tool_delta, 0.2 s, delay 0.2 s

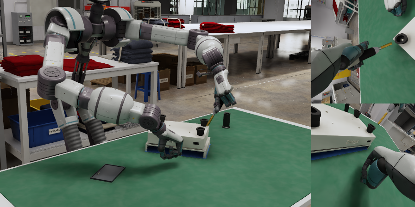R 84 687 1593, -2 100 5, 92 0 40, 0, tips 24 50 133, 28 66 135, 9 54 85. L 377 468 1725, 58 81 7, 10 -16 98, 0, tips 85 -118 98, 31 -50 99, 7 -52 90. Base. Camera 715, 1 26 97, 100 -3 0

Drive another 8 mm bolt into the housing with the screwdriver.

R502497487497496498501t500501500i500499500m500500500 L505482486503499503500t498499501i500500493m501499494 B500500500
